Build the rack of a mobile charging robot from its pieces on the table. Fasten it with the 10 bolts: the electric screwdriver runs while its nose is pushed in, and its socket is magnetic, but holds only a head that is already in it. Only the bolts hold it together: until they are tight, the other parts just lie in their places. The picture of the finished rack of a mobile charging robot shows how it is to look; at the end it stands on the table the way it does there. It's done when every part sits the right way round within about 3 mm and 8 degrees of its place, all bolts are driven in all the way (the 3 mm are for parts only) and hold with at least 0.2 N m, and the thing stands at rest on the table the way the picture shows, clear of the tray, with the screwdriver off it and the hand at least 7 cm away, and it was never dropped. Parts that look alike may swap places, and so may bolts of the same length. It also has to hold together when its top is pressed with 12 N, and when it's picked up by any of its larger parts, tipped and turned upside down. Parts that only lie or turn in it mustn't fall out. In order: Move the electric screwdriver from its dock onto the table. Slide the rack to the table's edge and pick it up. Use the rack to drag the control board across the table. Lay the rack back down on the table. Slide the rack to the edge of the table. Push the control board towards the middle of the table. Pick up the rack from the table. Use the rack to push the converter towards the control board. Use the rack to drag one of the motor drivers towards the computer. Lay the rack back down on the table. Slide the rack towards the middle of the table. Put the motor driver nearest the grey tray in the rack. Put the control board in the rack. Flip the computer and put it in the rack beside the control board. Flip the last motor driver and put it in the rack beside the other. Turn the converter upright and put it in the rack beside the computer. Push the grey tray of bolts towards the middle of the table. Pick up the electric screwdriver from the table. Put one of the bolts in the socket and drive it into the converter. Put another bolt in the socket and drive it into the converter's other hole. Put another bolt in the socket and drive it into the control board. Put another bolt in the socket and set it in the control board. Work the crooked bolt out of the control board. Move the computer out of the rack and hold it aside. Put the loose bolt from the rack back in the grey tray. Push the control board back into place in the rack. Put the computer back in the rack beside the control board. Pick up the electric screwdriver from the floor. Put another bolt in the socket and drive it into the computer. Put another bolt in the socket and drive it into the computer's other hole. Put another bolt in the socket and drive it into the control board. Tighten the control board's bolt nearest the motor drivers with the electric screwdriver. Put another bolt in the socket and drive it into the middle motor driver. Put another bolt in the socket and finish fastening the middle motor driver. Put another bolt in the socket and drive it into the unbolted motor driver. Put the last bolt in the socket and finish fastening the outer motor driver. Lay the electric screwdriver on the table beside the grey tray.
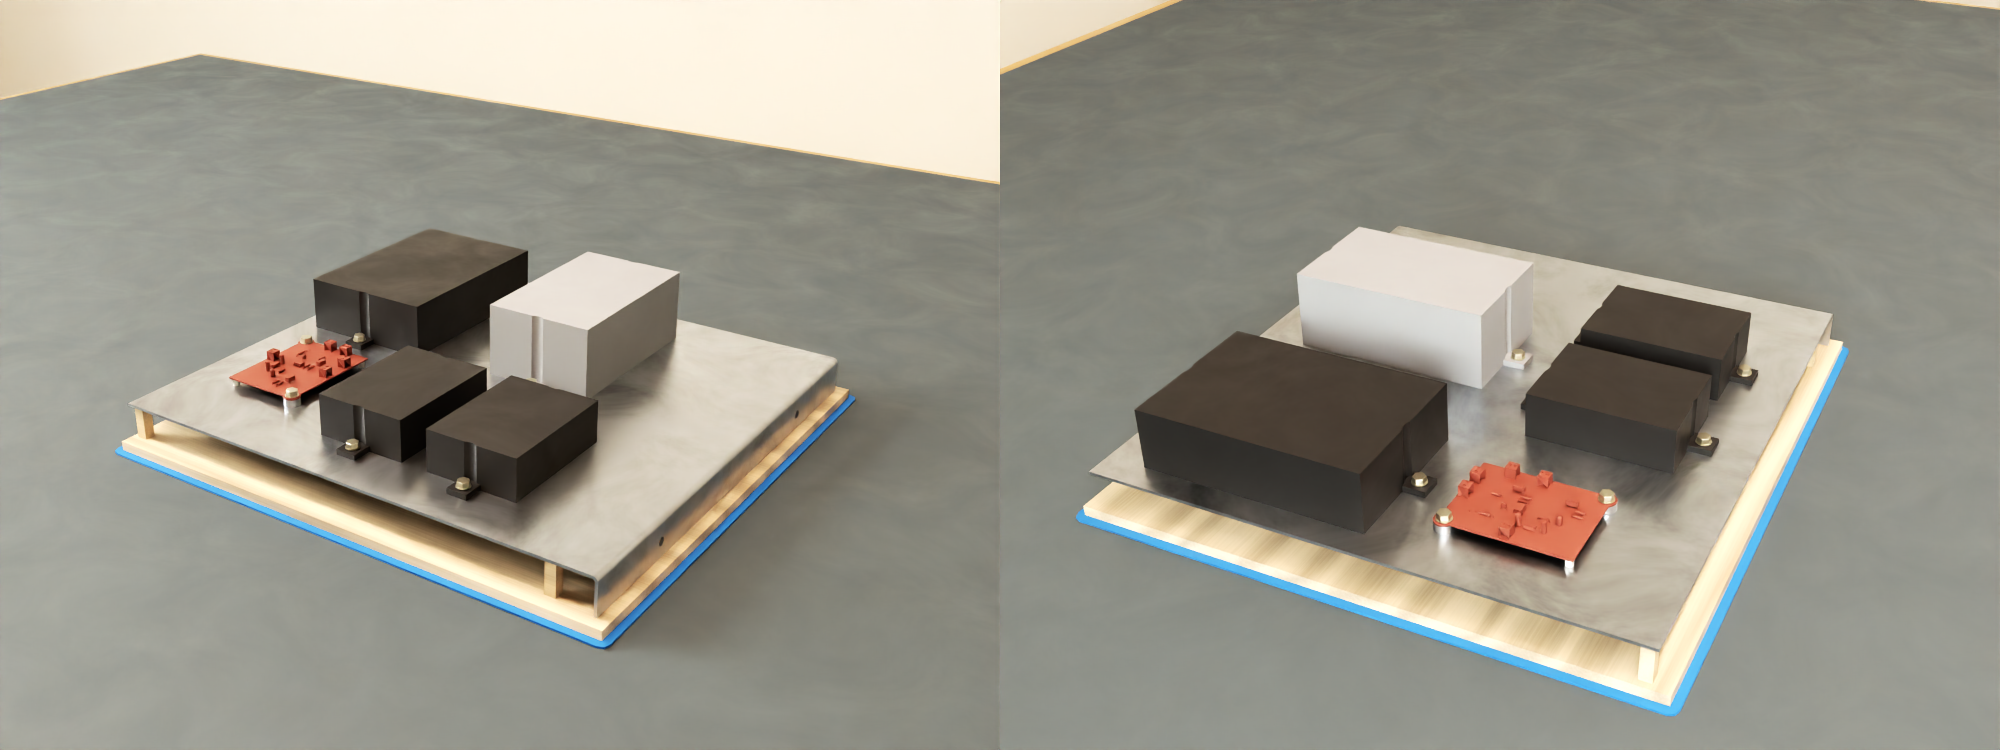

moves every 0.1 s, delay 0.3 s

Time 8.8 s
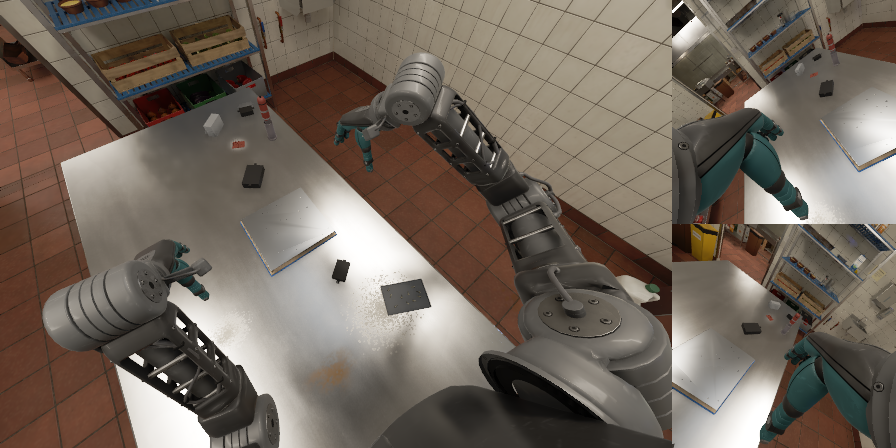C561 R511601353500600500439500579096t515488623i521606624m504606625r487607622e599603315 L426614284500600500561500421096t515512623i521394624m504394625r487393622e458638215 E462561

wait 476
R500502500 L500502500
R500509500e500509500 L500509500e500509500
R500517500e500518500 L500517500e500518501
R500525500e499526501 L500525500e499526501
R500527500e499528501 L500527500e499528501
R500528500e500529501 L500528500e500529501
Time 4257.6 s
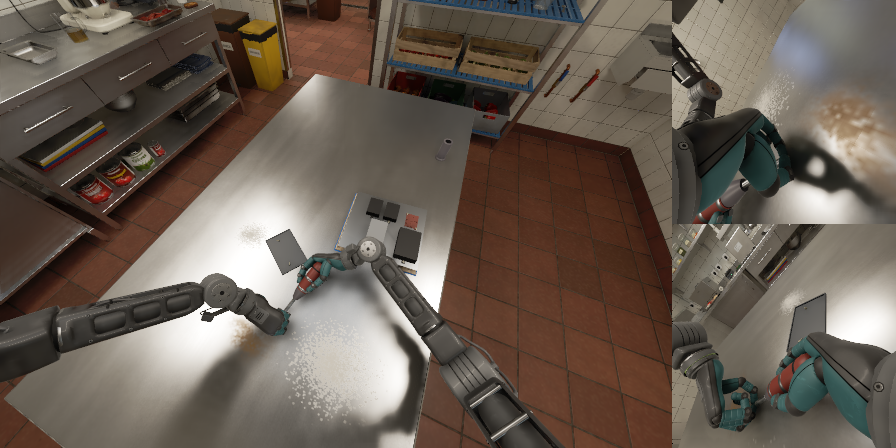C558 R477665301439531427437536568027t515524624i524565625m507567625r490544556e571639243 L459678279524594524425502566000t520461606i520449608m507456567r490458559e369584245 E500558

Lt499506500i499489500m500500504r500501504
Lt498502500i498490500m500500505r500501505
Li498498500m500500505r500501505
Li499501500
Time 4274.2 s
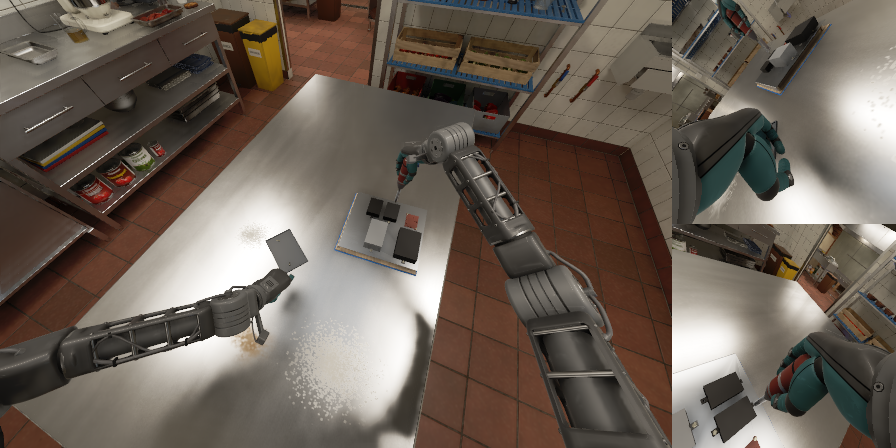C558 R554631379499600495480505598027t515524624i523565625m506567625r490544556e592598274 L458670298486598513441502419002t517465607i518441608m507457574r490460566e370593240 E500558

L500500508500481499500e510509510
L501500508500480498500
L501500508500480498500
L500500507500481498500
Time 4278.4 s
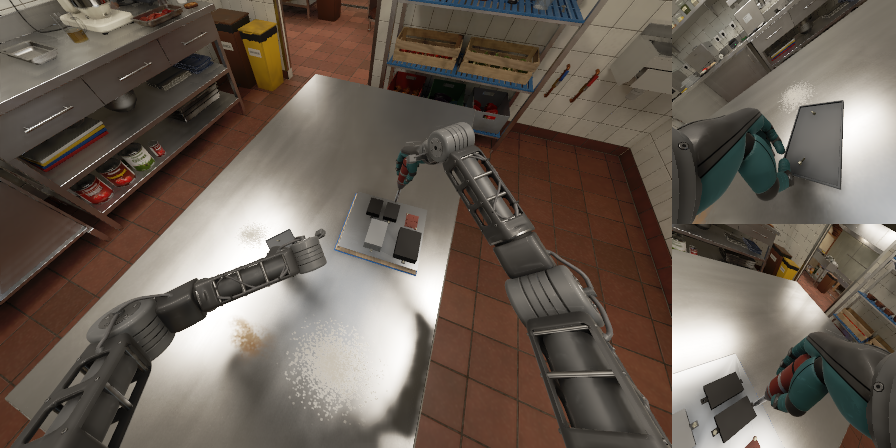C558 R554631379498600495480505598027t515524624i523565625m506567625r490544556e592598274 L460669318499600500595501467002t517465607i518441608m507457574r490460566e407614263 E500558

hold
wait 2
Rt502531489
hold
hold
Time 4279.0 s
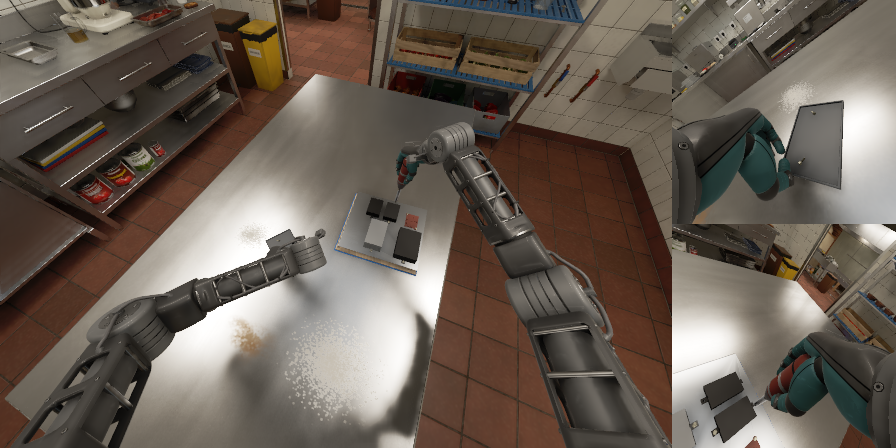C558 R554631379498600495480505598027t515524624i523565625m506567625r490544556e592598274 L460669318499600500595501467002t517465607i518441608m507457574r490460566e407614263 E500558

hold
hold
hold
hold
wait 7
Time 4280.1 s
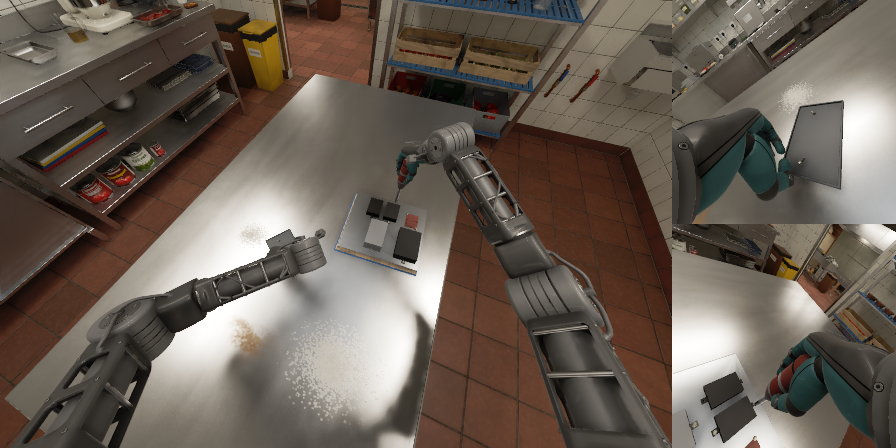C558 R554631379498600495480505598027t515524624i523565625m506567625r490544556e592598274 L460669318499600500595501467002t517465607i518441608m507457574r490460566e407614263 E500558

hold
hold
hold
hold
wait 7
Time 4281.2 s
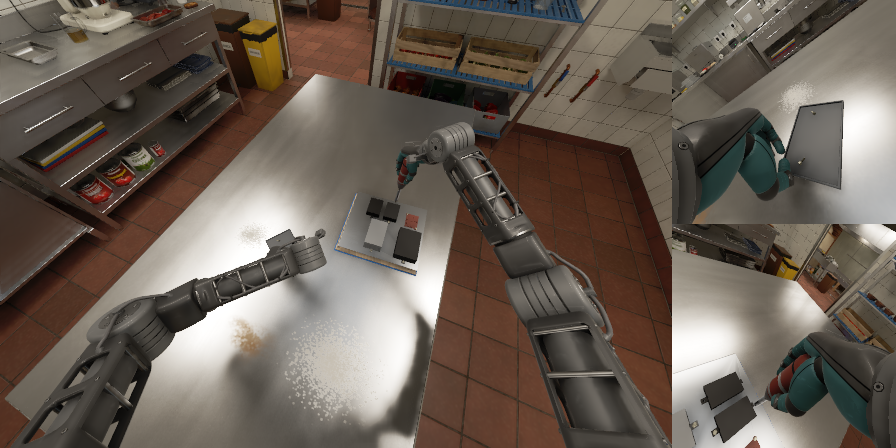C558 R554631379498600495480505598027t515524624i523565625m506567625r490544556e592598274 L460669318499600500595501467002t517465607i518441608m507457574r490460566e407614263 E500558

hold
hold
Rt501531489
hold
Rt502531489
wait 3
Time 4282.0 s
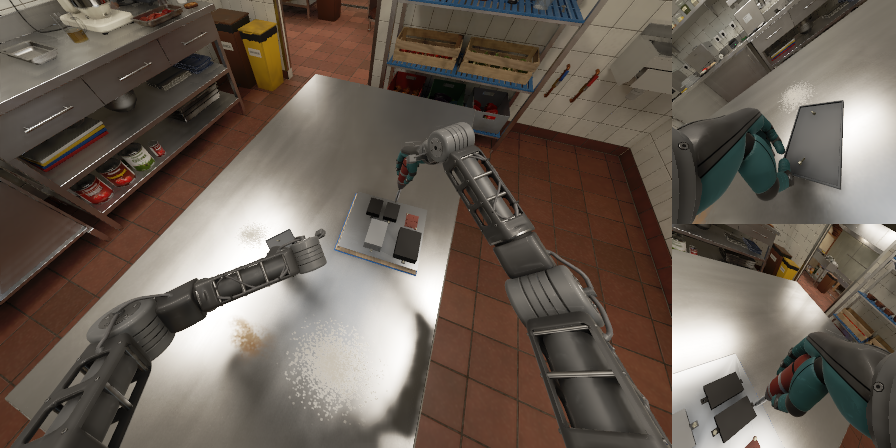C558 R554631379498600495480505598027t514524624i523565625m506567625r490544556e592598274 L460669318499600500595501467002t517465607i518441608m507457574r490460566e407614263 E500558

hold
Ri499486496
hold
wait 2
Rt503531489
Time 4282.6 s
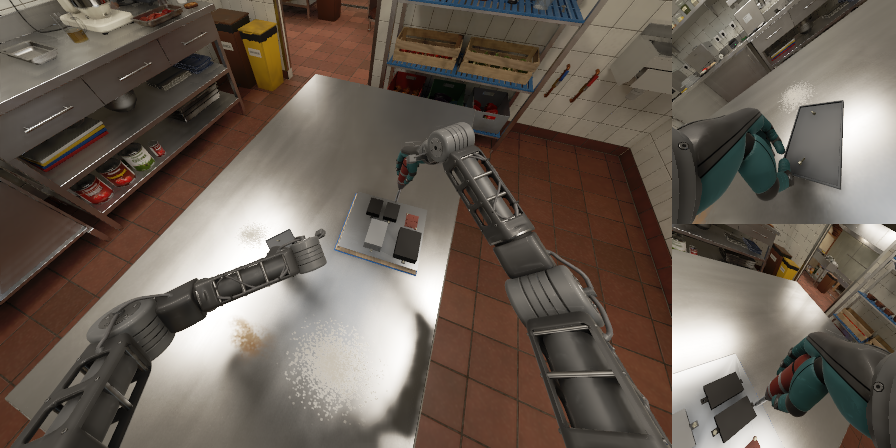C558 R554631379498600495480505598027t514524624i523565625m506567625r490544556e592598274 L460669318499600500595501467002t517465607i518441608m507457574r490460566e407614263 E500558

hold
hold
hold
Ri498486495
hold
Rt504531489
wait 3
